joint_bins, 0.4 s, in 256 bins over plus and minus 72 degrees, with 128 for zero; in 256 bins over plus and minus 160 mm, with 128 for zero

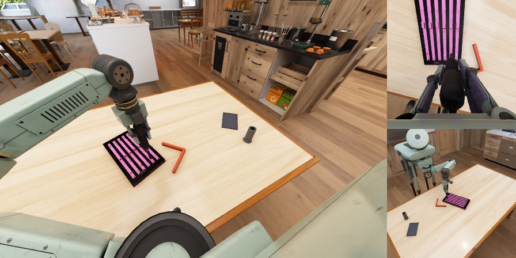R joints -63 107 69 119 66 99 -82, 614 -2 178, 1 0 -100, 36 -93 0, 31. Torso joints 579. Base. Head -26 45. Camera 229 -36 551, 63 -31 -71, -44 -90 0

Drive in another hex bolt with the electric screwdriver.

128 128 128 128 128 128 128 1 128 128 128 128 128 128
